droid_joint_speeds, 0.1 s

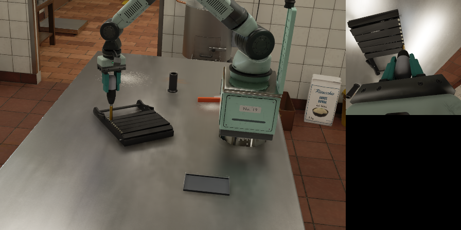R joints -23 44 -17 95 17 43 53, 513 75 182, 0 0 -100, 81 59 0, 34. Camera 143 1740 874, 7 -90 -42, -99 -11 6

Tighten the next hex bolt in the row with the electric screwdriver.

[0.00, 0.00, 0.00, 0.00, 0.00, 0.00, 0.00, 1.00]
